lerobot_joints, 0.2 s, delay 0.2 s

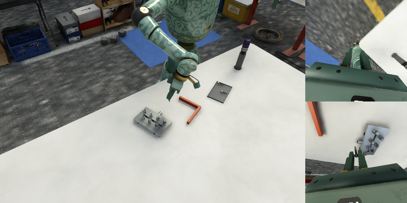R joints 34 88 -50 94 104 -100 13, 320 -605 124, -22 -25 -94, 47 -88 13, 13. L joints 58 69 -39 119 138 -139 113, 400 361 267, 0 0 -100, 30 -95 0, 24. Torso joints 333. Base. Camera 758 -1227 911, -45 51 -74, 75 66 0
{"right_j1.pos": 34.5, "right_j2.pos": 87.6, "right_j3.pos": -49.5, "right_j4.pos": 93.8, "right_j5.pos": 103.6, "right_j6.pos": -99.6, "right_j7.pos": 13.0, "right_grip.pos": 12, "left_j1.pos": 58.2, "left_j2.pos": 68.9, "left_j3.pos": -39.4, "left_j4.pos": 118.7, "left_j5.pos": 137.7, "left_j6.pos": -138.8, "left_j7.pos": 113.3, "left_grip.pos": 22, "t1.pos": 333.0, "forward.pos": 0.0, "left.pos": 0.0, "turn_left.pos": 0.0}

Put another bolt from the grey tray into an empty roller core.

{"right_j1.pos": 37.9, "right_j2.pos": 76.5, "right_j3.pos": -49.5, "right_j4.pos": 71.1, "right_j5.pos": 99.6, "right_j6.pos": -115.4, "right_j7.pos": 0.3, "right_grip.pos": 0, "left_j1.pos": 58.2, "left_j2.pos": 68.9, "left_j3.pos": -39.4, "left_j4.pos": 118.6, "left_j5.pos": 137.7, "left_j6.pos": -138.8, "left_j7.pos": 113.4, "left_grip.pos": 22, "t1.pos": 333.1, "forward.pos": 0.0, "left.pos": 0.0, "turn_left.pos": 0.0}
